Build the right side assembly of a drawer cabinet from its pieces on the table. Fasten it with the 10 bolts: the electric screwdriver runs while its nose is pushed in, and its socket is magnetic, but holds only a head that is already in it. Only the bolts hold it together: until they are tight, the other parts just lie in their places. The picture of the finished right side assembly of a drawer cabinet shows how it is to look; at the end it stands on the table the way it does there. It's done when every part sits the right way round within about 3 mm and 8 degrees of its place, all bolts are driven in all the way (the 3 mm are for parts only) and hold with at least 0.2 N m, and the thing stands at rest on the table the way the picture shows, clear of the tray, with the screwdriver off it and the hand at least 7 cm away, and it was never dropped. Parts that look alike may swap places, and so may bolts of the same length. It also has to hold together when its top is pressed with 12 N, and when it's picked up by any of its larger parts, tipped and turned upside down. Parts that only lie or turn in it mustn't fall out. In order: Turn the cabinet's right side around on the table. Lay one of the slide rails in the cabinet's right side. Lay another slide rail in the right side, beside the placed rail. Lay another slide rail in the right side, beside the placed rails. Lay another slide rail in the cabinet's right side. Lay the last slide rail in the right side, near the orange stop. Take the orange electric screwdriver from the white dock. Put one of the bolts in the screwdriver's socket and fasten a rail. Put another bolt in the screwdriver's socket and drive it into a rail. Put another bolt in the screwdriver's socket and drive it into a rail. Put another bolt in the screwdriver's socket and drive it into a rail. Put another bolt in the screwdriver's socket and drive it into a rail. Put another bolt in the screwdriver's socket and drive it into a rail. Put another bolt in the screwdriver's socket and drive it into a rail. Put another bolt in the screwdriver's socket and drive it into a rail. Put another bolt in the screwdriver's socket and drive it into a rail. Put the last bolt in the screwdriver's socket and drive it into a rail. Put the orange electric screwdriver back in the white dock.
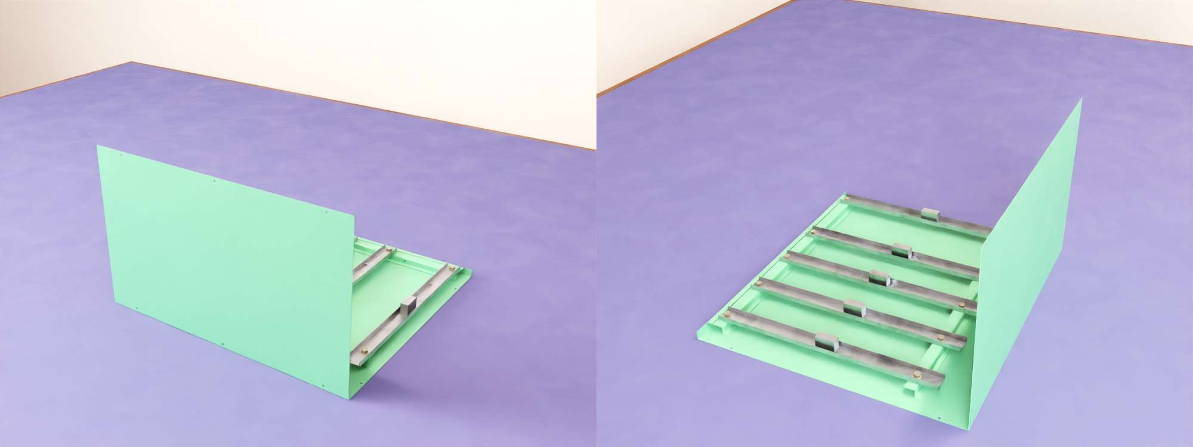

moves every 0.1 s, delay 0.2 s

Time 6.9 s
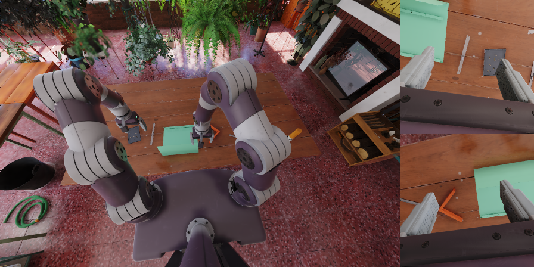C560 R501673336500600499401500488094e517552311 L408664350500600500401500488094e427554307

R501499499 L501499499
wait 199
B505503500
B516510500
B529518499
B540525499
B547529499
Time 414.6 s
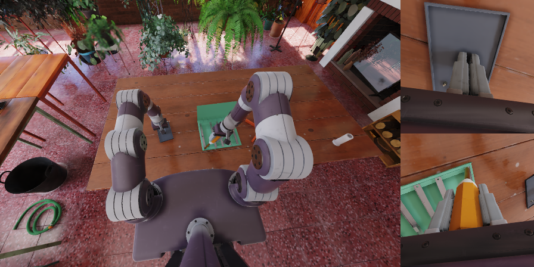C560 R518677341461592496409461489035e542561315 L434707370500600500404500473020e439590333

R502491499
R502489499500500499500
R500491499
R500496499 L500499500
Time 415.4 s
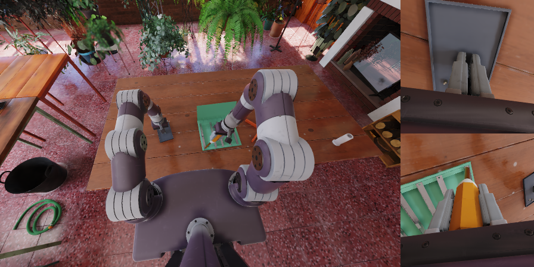C560 R519674341462592496408462489035e542558313 L433707373500600500404500473008e438592333

L498499506
hold
R500498499500500501500
hold
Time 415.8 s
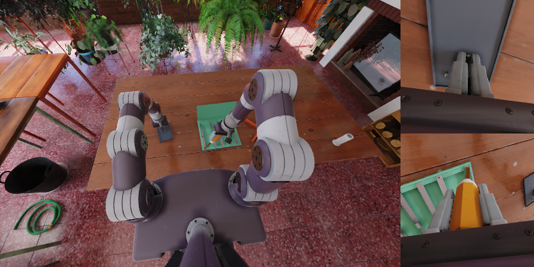C560 R519674341462592496408462489035e542558313 L432707375500600500404500473008e438594334

hold
hold
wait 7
R499496499 L500499500
R496484499500500501500 L500499502
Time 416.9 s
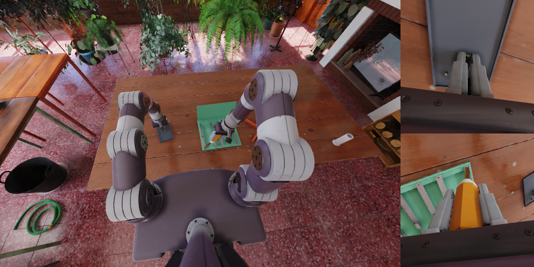C560 R519674341461592495408461489035e542558313 L432707375500600500404500473008e438594334

R492472500500500503500 L500500503
R484466501499500508500
R477464503499500512500 L500500501500500500503
R473462505499500515500 L500500500500500500503
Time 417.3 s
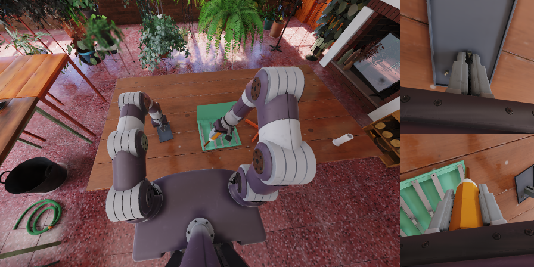C560 R514663342455589495412454490035e542553309 L432707376500600500404500473008e438595334

R472463504498499516500 L500500500501500500496
R476469503499499514500 L500500499
R482477503499500510500 L500500499500500500500
R490487502
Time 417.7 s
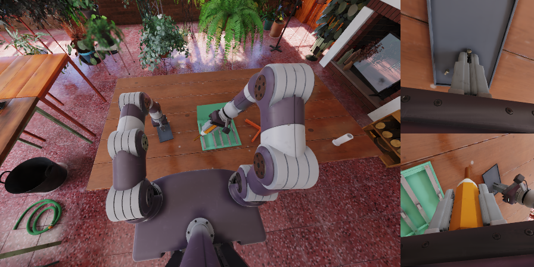C560 R503649343438578493422438490035e541549305 L432707377500600500404500473004e438595334

hold
hold
L500500499500500500495
hold
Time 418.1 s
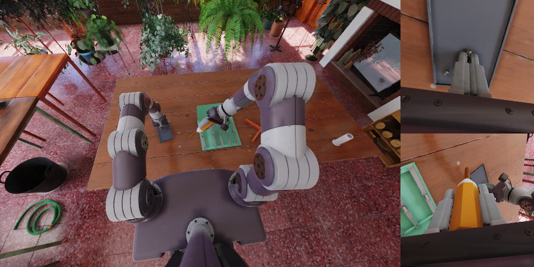C560 R502647344436577493424436491035e541549305 L432707377500600500404500473004e438595334

hold
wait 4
L500498499
L500496499
L500492499
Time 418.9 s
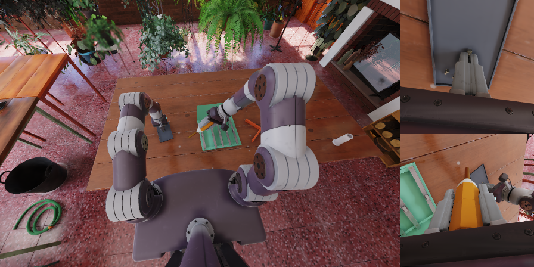C560 R502647344436577493424436491035e541549305 L432707377500600500404500473002e438595334

L500488499
L500484499
L500483498
L500489499
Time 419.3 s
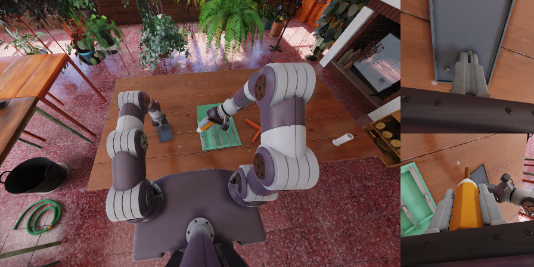C560 R502647344436577493424436491035e541549305 L432704377500600500404500473002e438591333

hold
L500499499
hold
hold
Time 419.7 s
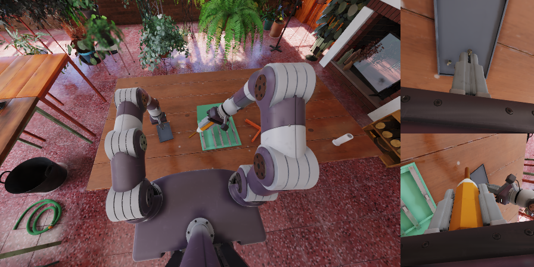C560 R502647344436577493424436491035e541549305 L432700377500600500404500473002e438589333

hold
L503497496500496499500
L508492490500490498500
L515490481500482494500
L521492473499473490500
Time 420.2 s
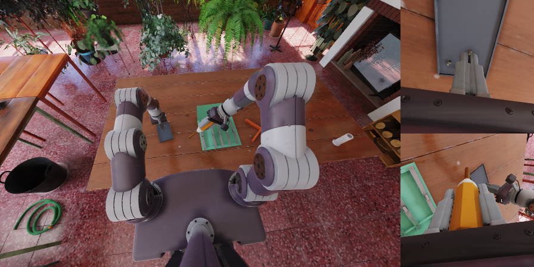C560 R502647344436577493424436491035e541549305 L433700376501600500405501468002e439587332

L526496466498466485500
L528498463496463482500
L528498462493463480500
L528497462491464478500
